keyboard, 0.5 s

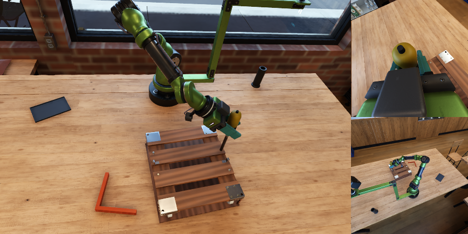R 245 568 474, 82 57 -11, -14 1 -99, 40. Camera 778, 6 74 67, 100 -8 0

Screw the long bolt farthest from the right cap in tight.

> a54 r12 s20 e3 x16
